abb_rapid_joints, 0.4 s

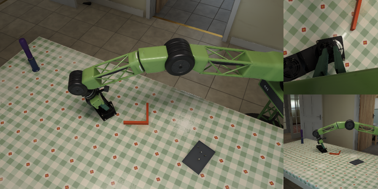R joints 10 73 38 -2 95 -22, 1057 -175 51, -44 5 -89, -18 97 15, 17. Torso joints 605. Base. Camera 1068 584 1084, -16 -60 -78, -97 25 0
MoveAbsJ [9.7,72.5,38.2,-1.5,95.5,-21.6], vmax, fine, tool0;
g_MoveTo 16.6;
Set_torso [605.0];
Set_base [0.0,0.0,0.0];

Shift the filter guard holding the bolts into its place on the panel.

MoveAbsJ [6.9,66.9,50.4,-4.7,81.9,-24.4], vmax, fine, tool0;
g_MoveTo 0.0;
